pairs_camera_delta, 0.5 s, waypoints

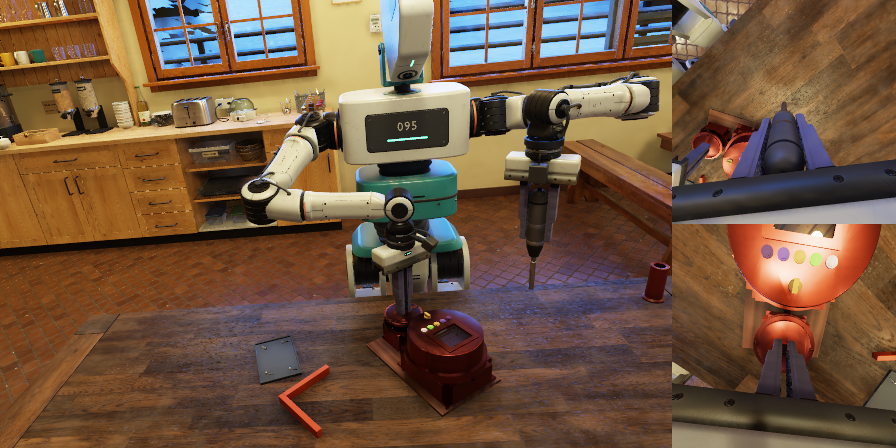R 158 195 1050, 10 91 40, -86 28 -43, 7. L 415 19 931, 10 91 40, 84 14 -52, 36. Base. Camera 718, -10 -91 -40

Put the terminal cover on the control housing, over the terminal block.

R: position x=+1 y=+9 z=+5 rotation rx=-0.2 ry=-0.4 rz=-0.3 grip=-7 | L: position x=-1 y=-1 z=-1 rotation rx=+0.0 ry=+0.0 rz=+0.0 grip=-36 | base forward=+1 left=+0 turn_left=+0.0
